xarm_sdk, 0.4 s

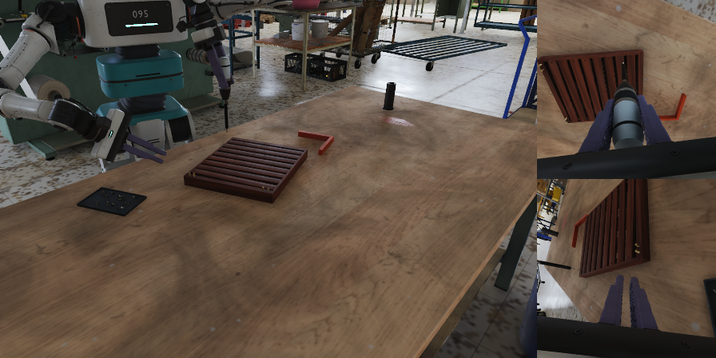R 489 -81 85, 0 80 -60, 31 -57 -76, 11. L 393 175 235, 24 23 -94, -68 73 0, 37. Base. Camera 1524 -322 559, -77 44 -47, 49 87 0
right.set_servo_cartesian([489.0, -81.2, 85.0, -128.1, -14.6, 10.8])
right.set_gripper_position(76)
left.set_servo_cartesian([392.9, 174.6, 235.2, 179.8, 19.2, -136.9])
left.set_gripper_position(246)
base.move(0.0, 0.0, 0.0)

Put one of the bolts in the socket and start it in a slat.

right.set_servo_cartesian([510.5, -103.1, 78.5, -141.8, 9.3, -12.0])
left.set_servo_cartesian([382.1, 203.6, 211.7, 179.6, 19.1, -130.1])
left.set_gripper_position(3)
base.move(0.0, -0.1, 0.0)
